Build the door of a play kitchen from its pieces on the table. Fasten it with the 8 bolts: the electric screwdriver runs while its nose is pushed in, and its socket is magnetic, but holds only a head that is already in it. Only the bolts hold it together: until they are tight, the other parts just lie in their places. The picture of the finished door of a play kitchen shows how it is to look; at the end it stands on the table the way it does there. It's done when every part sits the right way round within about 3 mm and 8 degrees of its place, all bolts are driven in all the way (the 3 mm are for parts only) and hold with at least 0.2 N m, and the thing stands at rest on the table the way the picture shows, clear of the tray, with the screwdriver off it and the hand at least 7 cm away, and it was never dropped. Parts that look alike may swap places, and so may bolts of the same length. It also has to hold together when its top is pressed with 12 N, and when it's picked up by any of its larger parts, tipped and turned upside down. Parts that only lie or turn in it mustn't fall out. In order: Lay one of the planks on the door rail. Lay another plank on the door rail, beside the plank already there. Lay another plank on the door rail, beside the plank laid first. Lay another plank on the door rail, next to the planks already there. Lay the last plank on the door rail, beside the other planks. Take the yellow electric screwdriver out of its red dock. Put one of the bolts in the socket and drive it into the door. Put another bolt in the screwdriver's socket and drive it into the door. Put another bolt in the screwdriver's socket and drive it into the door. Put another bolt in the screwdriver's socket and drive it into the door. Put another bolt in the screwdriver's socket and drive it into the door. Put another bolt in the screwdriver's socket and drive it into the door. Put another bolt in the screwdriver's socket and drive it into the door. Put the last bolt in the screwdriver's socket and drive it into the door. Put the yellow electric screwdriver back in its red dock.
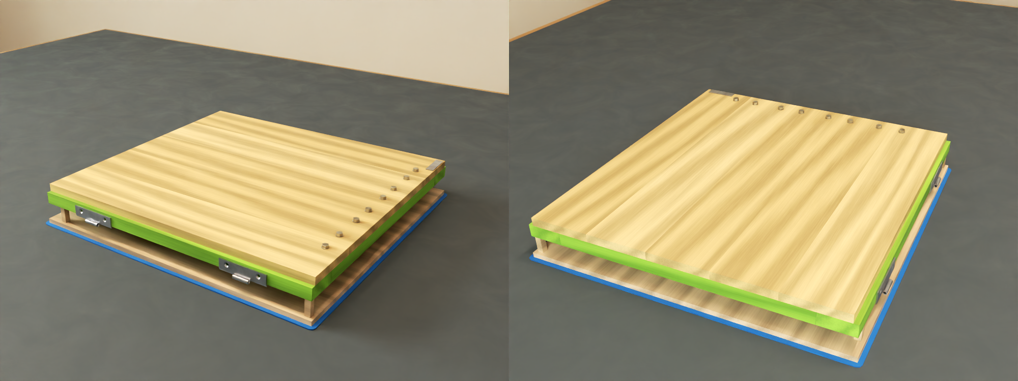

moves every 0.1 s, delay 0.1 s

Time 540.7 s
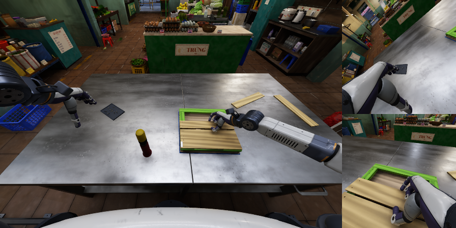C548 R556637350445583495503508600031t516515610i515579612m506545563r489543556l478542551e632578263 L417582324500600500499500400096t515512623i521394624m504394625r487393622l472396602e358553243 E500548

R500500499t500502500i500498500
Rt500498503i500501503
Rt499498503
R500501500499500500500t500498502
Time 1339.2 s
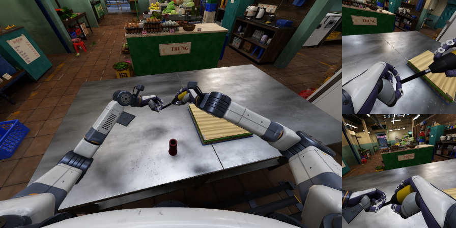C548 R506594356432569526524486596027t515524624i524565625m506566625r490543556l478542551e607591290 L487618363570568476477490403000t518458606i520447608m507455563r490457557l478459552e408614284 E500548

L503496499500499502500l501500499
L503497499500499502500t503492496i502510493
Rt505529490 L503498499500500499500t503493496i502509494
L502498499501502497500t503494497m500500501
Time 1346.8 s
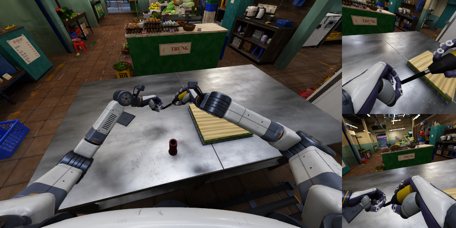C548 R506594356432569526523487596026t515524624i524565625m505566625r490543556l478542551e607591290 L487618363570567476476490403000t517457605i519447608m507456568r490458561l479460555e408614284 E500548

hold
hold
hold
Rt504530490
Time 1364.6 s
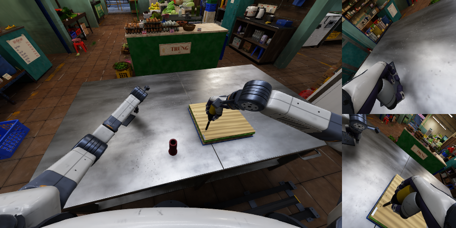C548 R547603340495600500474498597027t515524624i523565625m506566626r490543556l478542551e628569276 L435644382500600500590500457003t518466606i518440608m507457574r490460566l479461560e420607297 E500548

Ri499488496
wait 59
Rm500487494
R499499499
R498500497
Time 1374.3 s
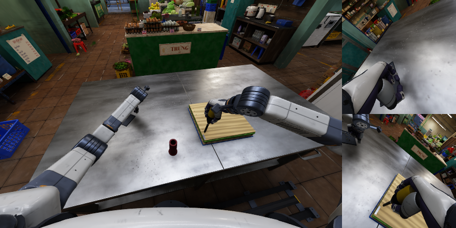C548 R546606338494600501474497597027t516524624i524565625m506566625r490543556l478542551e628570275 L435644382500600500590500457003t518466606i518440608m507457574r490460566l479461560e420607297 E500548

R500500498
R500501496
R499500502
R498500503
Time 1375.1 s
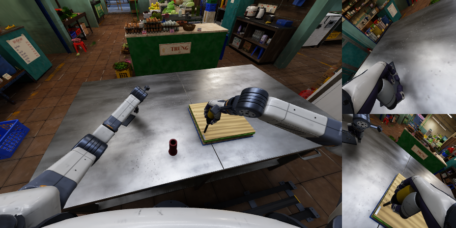C548 R545607337495600501474497597027t516524624i524565625m506566625r490543556l478542551e628571275 L435644382500600500590500457003t518466606i518440608m507457574r490460566l479461560e420607297 E500548

R500500498
R501500495
R501500499
R501500502
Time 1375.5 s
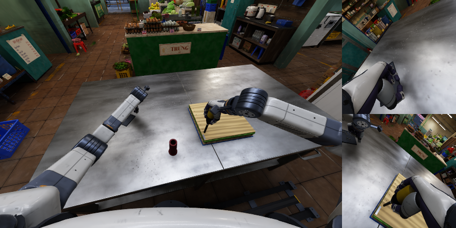C548 R545608337495600501474497597027t516524624i524565625m506566625r490543556l478542551e628571275 L435644382500600500590500457003t518466606i518440608m507457574r490460566l479461560e420607297 E500548

hold
hold
hold
hold
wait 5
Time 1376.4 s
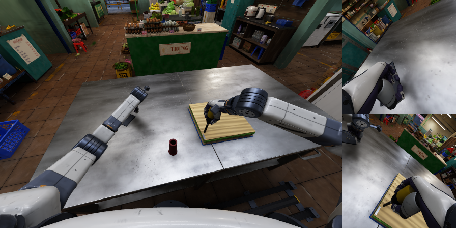C548 R546608338495600501474498597027t516524624i524565625m506566625r490543556l478542551e628571275 L435644382500600500590500457003t518466606i518440608m507457574r490460566l479461560e420607297 E500548

hold
Re486547497
hold
hold
hold
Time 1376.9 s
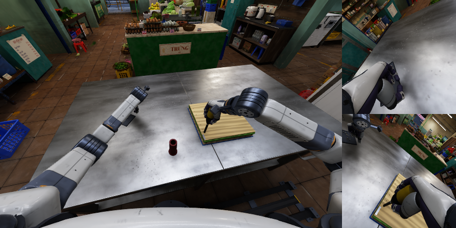C548 R546608338494600501474498597027t516524624i524565625m506566625r490543556l478542551e625583274 L435644382500600500590500457003t518466606i518440608m507457574r490460566l479461560e420607297 E500548

hold
hold
R500499501
hold
hold
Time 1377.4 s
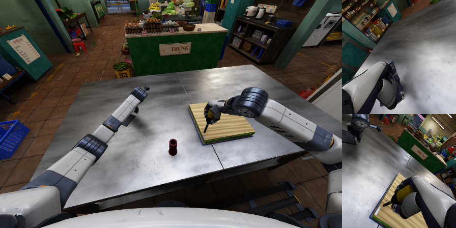C548 R546608338494600501474498597027t516524624i524565625m506566625r490543556l478542551e625583274 L435644382500600500590500457003t518466606i518440608m507457574r490460566l479461560e420607297 E500548

Rt502529490
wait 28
Rt501529490
hold
hold
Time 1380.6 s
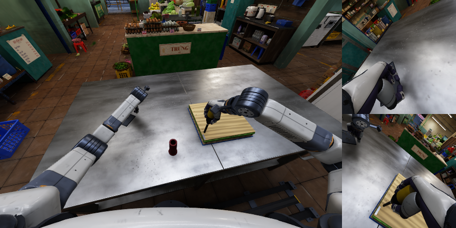C548 R546608338494600501474498597027t516524624i524565625m506566625r490543556l478542551e624583274 L435644382500600500590500457003t518466606i518440608m507457574r490460566l479461560e420607297 E500548

hold
hold
hold
hold
hold
hold
Rt502529490
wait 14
R500500500
R500502500
R500504500
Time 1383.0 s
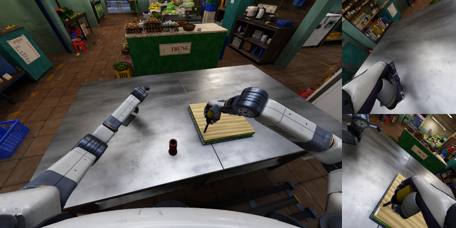C548 R546608338494600501474498597027t515524624i524565625m506566625r490543556l478542551e625583274 L435644382500600500590500457003t518466606i518440608m507457574r490460566l479461560e420607297 E500548

R500505500
Rt503530490
R500504500
R500505500
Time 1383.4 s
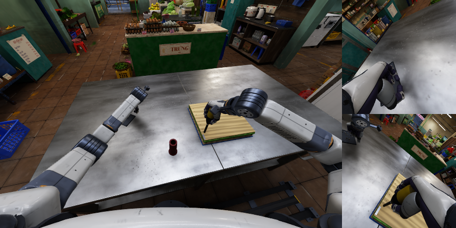C548 R546608338494600501474497597027t516524624i524565625m506566625r490543556l478542551e625583274 L435644382500600500590500457003t518466606i518440608m507457574r490460566l479461560e420607297 E500548

hold
R500505500
hold
R500505500
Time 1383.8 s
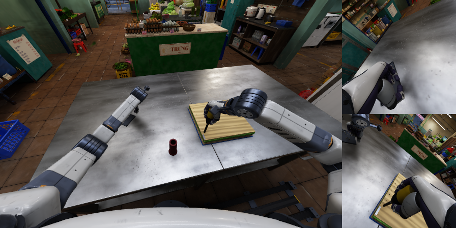C548 R546609338494600501474497597027t516524624i524565625m506566625r490543556l478542551e625583274 L435644382500600500590500457003t518466606i518440608m507457574r490460566l479461560e420607298 E500548

R500505500
R500505500
hold
R500506500
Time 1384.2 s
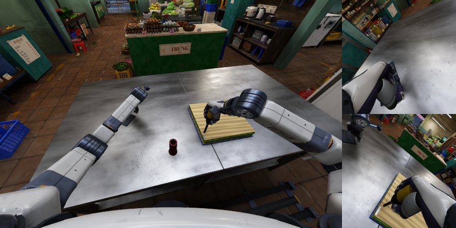C548 R546609338495600501474497597027t516524624i524565625m506566625r490543556l478542551e625583274 L435644382500600500590500457003t518466606i518440608m507457574r490460566l479461560e420607298 E500548

hold
hold
hold
hold
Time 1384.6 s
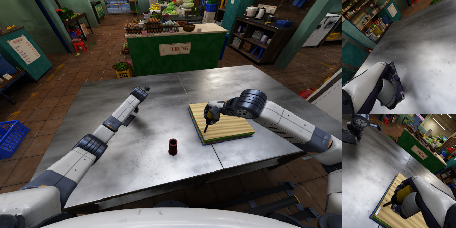C548 R546609338495600501474497597027t516524624i524565625m506566625r490543556l478542551e625584274 L435644382500600500590500457003t518466606i518440608m507457574r490460566l479461560e420607298 E500548

R500506500
hold
hold
hold
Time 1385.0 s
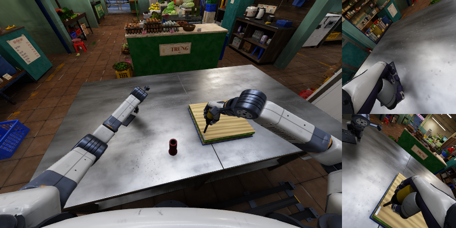C548 R546610338495600501474497597027t516524624i524565625m506566625r490543556l478542551e625584274 L435644382500600500590500457003t518466606i518440608m507457574r490460566l479461560e420607298 E500548

hold
R500506500
hold
hold
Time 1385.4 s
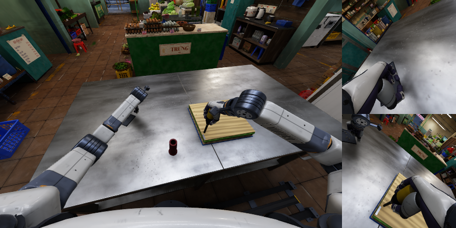C548 R546610338495600501474497597027t516524624i524565625m506566625r490543556l478542551e625584274 L435644382500600500590500457003t518466606i518440608m507457574r490460566l479461560e420607298 E500548

hold
hold
hold
R500506500
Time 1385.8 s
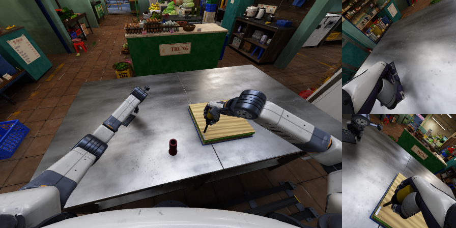C548 R546610338495600501474497597027t516524624i524565625m506566625r490543556l478542551e625584274 L435644382500600500590500457003t518466606i518440608m507457574r490460566l479461560e420607298 E500548

hold
hold
hold
hold
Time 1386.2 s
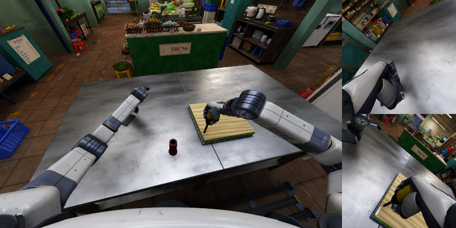C548 R545610338495600501474497597027t516524624i524565625m506566625r490543556l478542551e625584274 L435644382500600500590500457003t518466606i518440608m507457574r490460566l479461560e420607298 E500548

R500506500
hold
hold
hold
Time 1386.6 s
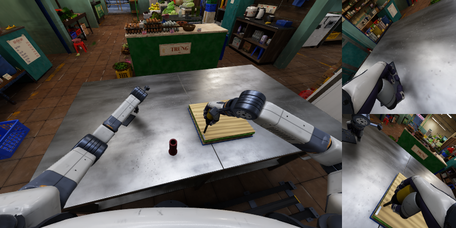C548 R545610338495600501474497597027t516524624i524565625m506566625r490543556l478542551e624584274 L435644382500600500590500457003t518466606i518440608m507457574r490460566l479461560e420607298 E500548

hold
hold
R500506500
hold
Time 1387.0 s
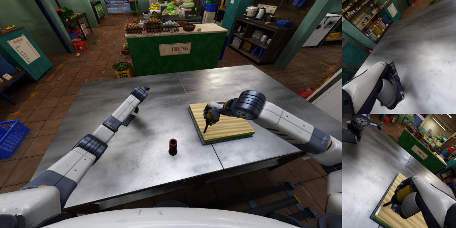C548 R545610338495600501474497597027t516524624i524565625m506566625r490543556l478542551e625584274 L435644382500600500590500457003t518466606i518440608m507457574r490460566l479461560e420607298 E500548

hold
hold
Ri497490497
Rt510530490m499486494
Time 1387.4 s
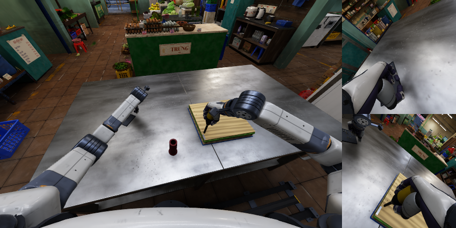C548 R545610338494600501474497596027t511524624i525564625m507567625r490544556l478542551e625584274 L435644382500600500590500457003t518466606i518440608m507457574r490460566l479461560e420607298 E500548

hold
hold
Rm500487495
hold
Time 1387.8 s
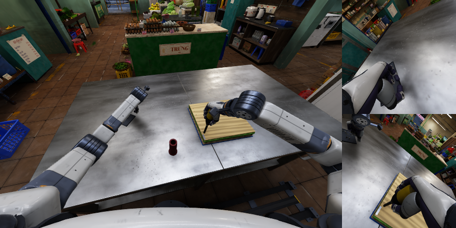C548 R545610338494600501474497597027t516524624i523565625m506566625r490543556l478542551e625584274 L435644382500600500590500457003t518466606i518440608m507457574r490460566l479461560e420607298 E500548

Re481542494
hold
hold
hold
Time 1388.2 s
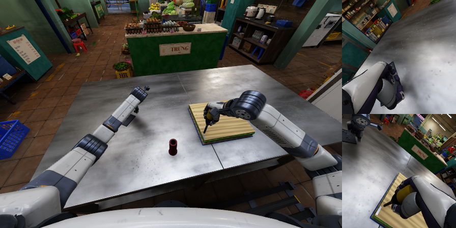C548 R545610338494600501474497597027t516523624i523565625m506566625r490543556l478542551e620594273 L435644382500600500590500457003t518466606i518440608m507457574r490460566l479461560e420607298 E500548

R500504500t503530490
R499501500
R499499500
R500498500
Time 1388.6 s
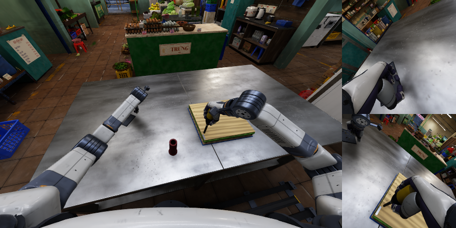C548 R545610338495600501474497597027t516523624i523565625m506566625r490543556l478542551e619594273 L435644382500600500590500457003t518466606i518440608m507457574r490460566l479461560e420607297 E500548

R500496500
R500493500
R500487500
R500481500
